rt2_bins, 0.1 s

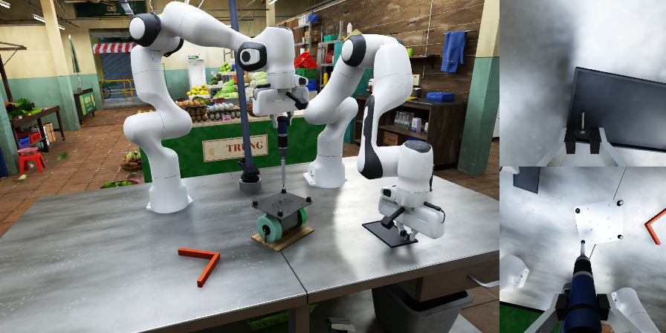R 353 29 357, 1 1 -100, 31 -95 -1, 31. L 589 341 23, 0 0 -100, -98 -21 0, 15. Camera 1300 -319 541, -92 23 -31, 25 97 -5

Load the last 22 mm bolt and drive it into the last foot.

0 128 128 128 128 128 128 255 128 128 128 128 128 128 207
